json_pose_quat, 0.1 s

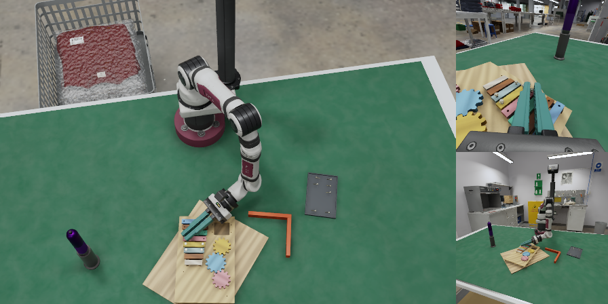R 404 -90 51, 45 -85 -28, -88 -47 -2, 6. Camera 978 -49 1504, -50 7 -87, 16 99 -1
{"arm": {"position": [0.404, -0.090, 0.051], "rotation": [0.302, 0.682, -0.419, 0.517], "gripper": 0.006}}

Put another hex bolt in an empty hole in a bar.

{"arm": {"position": [0.404, -0.090, 0.050], "rotation": [0.301, 0.683, -0.419, 0.517], "gripper": 0.000}}
